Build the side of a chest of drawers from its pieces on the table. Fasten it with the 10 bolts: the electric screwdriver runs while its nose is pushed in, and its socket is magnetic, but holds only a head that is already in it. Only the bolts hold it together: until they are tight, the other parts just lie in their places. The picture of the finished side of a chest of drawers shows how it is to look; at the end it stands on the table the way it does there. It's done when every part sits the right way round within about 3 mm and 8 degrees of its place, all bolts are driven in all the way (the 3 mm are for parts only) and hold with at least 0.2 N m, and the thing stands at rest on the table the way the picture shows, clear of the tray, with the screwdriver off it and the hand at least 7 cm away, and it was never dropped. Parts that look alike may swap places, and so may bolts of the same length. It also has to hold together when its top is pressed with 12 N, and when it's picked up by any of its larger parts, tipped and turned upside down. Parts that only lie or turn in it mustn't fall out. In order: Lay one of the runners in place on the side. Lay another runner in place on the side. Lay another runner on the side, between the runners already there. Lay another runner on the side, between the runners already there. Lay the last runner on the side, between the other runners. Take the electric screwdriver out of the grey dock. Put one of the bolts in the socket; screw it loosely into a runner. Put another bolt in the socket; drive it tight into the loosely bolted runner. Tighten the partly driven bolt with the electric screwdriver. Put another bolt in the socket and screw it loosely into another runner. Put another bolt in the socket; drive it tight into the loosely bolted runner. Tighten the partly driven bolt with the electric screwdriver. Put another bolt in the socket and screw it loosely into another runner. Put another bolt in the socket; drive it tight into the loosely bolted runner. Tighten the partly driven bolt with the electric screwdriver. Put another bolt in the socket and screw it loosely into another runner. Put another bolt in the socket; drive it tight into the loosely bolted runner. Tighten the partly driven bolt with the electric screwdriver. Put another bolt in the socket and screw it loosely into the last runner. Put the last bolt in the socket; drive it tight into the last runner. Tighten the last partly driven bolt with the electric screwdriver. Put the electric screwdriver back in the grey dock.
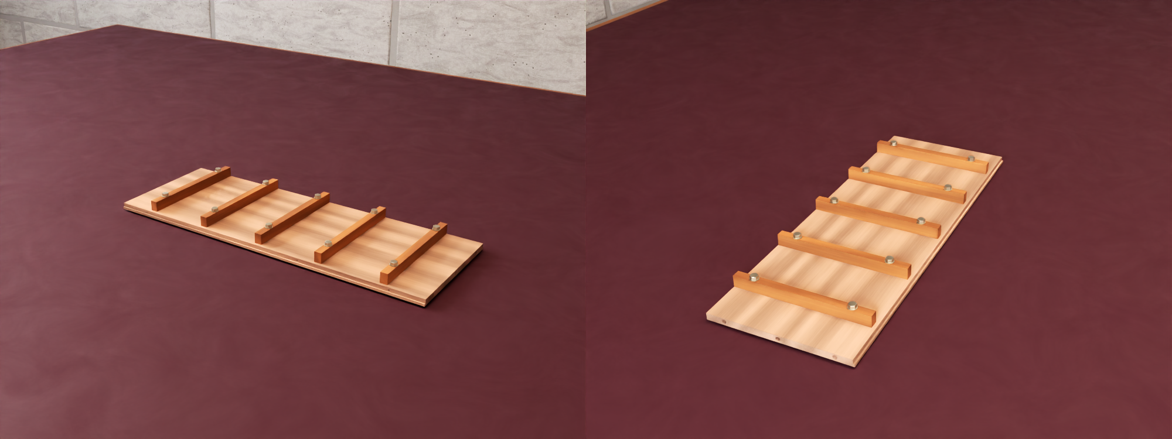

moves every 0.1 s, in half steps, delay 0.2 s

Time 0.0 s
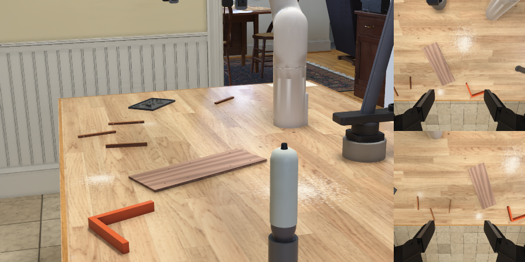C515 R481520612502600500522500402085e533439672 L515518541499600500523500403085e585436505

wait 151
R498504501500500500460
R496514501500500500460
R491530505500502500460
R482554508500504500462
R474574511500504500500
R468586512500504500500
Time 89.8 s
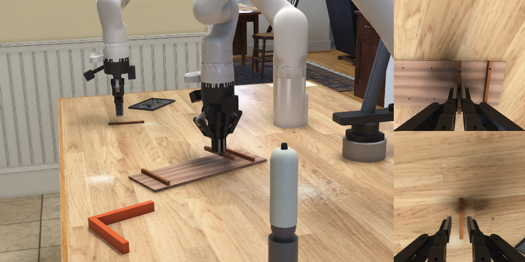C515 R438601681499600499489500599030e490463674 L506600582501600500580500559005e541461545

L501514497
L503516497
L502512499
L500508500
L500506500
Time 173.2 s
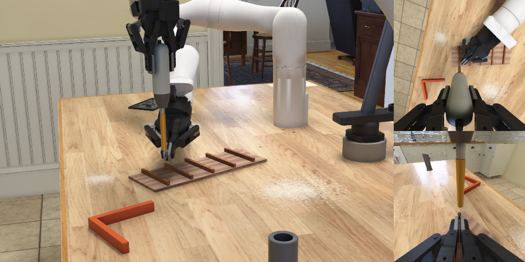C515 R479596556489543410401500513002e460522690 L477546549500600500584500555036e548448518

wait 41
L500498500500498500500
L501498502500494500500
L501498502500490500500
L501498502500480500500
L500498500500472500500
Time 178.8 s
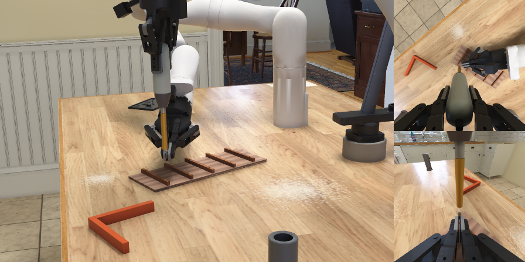C515 R479596556489543410401500513002e460522690 L477546548501600500538500593036e550448522

L501498502500464500500
L500498500500464500500
L502498499500464500500
L503496501500466500500
L501496502498472501500
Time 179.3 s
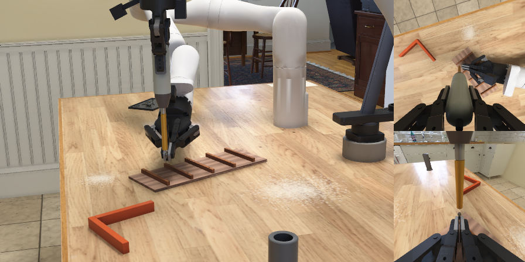C515 R479596556489543410401500513002e460522690 L477546548501600500500500600036e550448524

L500498500498476501500
L500500500500484500500
L500498500500492500500
L500498500500496500500
hold
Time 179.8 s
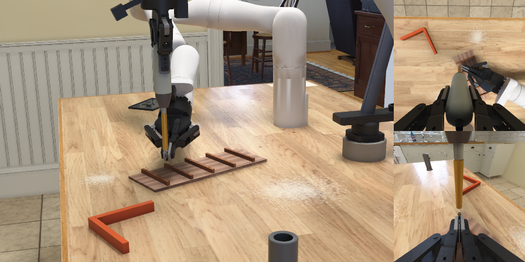C515 R479596556489543410401500513002e460522690 L478546548500600500476500597036e551448526

L500498500
hold
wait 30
L501498504
L501498508
L501498510
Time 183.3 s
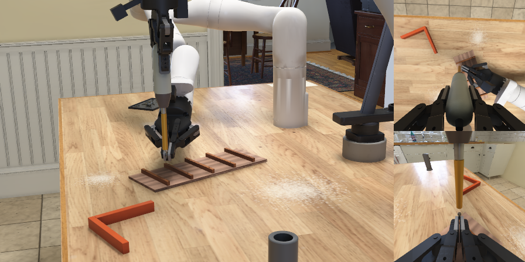C515 R479596556489543410401500513002e460522690 L478546548500600500474500596036e551448526

L502500508
L502498508
L501498508
R500498500 L500498506
L499502503
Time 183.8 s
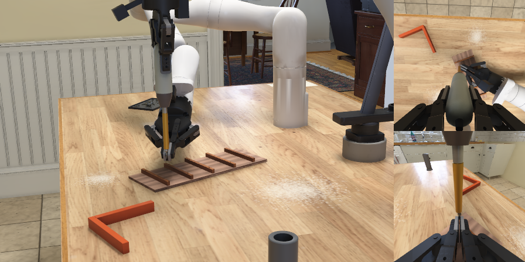C515 R479596556489543410401500513002e460522690 L478546551500600500474500596036e551448527

hold
L500502500
hold
L502500499
hold
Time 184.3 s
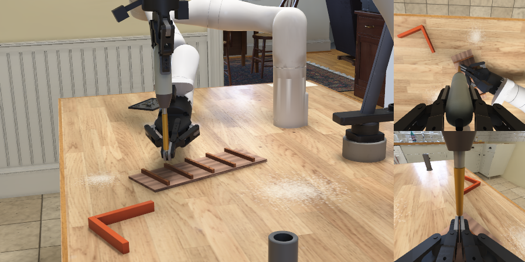C515 R479596556489543410401500513002e460522689 L478547551500600500474500597036e551449527

hold
hold
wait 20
L500500500500504500500
L500500500500516500500
L500500500502526499500
